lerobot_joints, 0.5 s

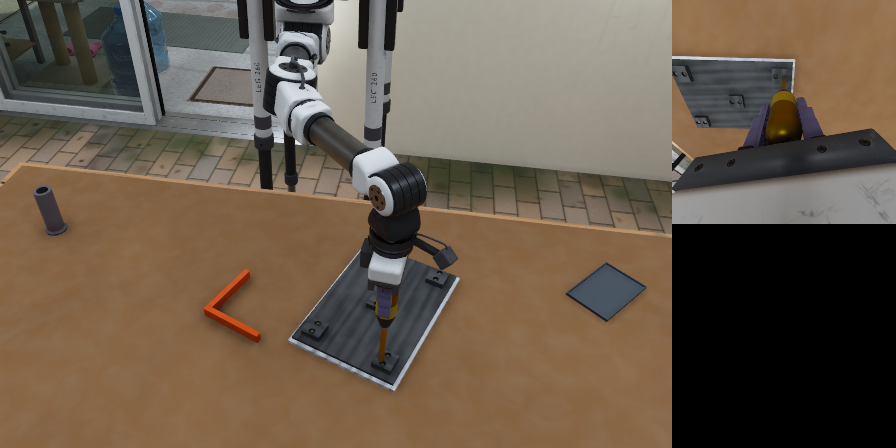R joints -2 99 -98 41 -78 92 -42, 881 271 950, 0 0 -100, 100 -9 0, 35. Torso joints 620. Base. Camera 1552 299 1671, -75 -13 -64, -17 98 1
{"j1.pos": -2.4, "j2.pos": 99.5, "j3.pos": -98.0, "j4.pos": 41.2, "j5.pos": -77.8, "j6.pos": 91.5, "j7.pos": -41.6, "grip.pos": 32, "t1.pos": 619.9, "forward.pos": 0.0, "left.pos": 0.0, "turn_left.pos": 0.0}

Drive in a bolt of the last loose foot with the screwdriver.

{"j1.pos": 16.8, "j2.pos": 103.0, "j3.pos": -95.7, "j4.pos": 66.2, "j5.pos": -75.9, "j6.pos": 90.1, "j7.pos": -32.9, "grip.pos": 1, "t1.pos": 619.9, "forward.pos": 0.0, "left.pos": -0.1, "turn_left.pos": 0.0}
